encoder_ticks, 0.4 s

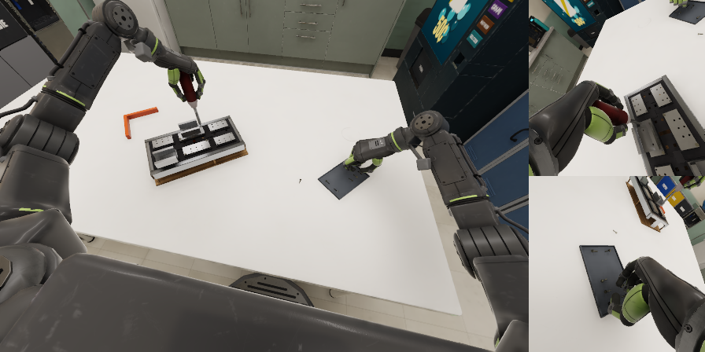R joints 48 30 -35 66 81 -89 -74, 533 -202 19, 1 0 -100, -3 100 0, 5, tips 17 32 106, 18 61 108, 6 43 74, -10 40 66, -21 39 59. L joints 69 50 -45 70 86 -82 -33, 579 343 193, -3 3 -100, -70 72 4, 26, tips 15 -24 124, 23 -64 125, 6 -66 125, -10 -43 56, -22 -42 51. Torso joints 361. Base. Head 12 56. Camera 94 16 558, 55 12 -83, 21 -98 0
2599,2387,1652,2802,2966,1031,1202,5,17,32,106,18,61,108,6,43,74,-10,40,66,-21,39,59,2834,2618,1537,2848,3025,1111,1671,26,15,-24,124,23,-64,125,6,-66,125,-10,-43,56,-22,-42,51,361,0,0,2048,2183,2681

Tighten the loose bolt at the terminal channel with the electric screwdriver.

2599,2387,1652,2803,2966,1031,1202,5,17,33,106,18,61,108,6,43,74,-10,40,66,-21,39,59,2826,2620,1538,2848,3025,1117,1666,11,15,-38,121,22,-57,123,6,-59,122,-10,-43,56,-21,-42,51,361,0,0,2048,2183,2681
